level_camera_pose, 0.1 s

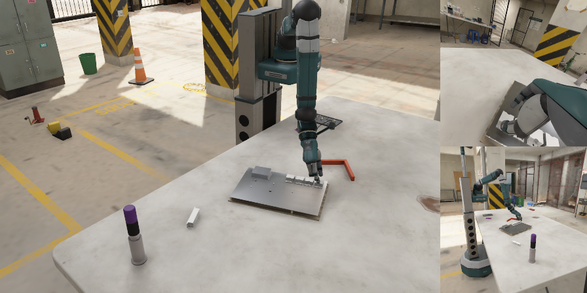R 328 754 1133, 32 93 -18, -42 -3 -91, 19, tips 15 23 124, 15 71 125, 6 43 74. Base. Camera 815, -2 48 88, 100 4 0
R582688533532593482458497409019t500500500i500500500m500500500 B500500500

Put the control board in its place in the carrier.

R582685533532593482458498409018
